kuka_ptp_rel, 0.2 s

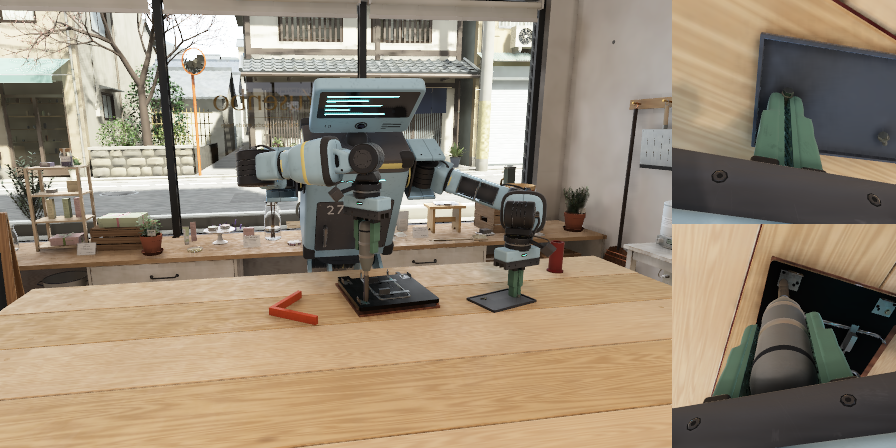R joints 132 17 -89 79 -82 95 -62, 570 -63 928, 0 0 -100, -82 -57 0, 37. L joints 94 53 -62 94 73 -96 -130, 545 342 775, 1 0 -100, 23 -97 0, 3. Torso joints 321. Base. Camera 1572 -287 1201, -97 15 -21, 15 99 -1

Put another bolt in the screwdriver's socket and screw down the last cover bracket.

R: PTP_REL {A1 -0.15, A2 0.02, A3 -0.06, A4 0.08, A5 -0.12, A6 -0.14, A7 0.04}
R: GRIP(26.7)
L: GRIP(0.0)
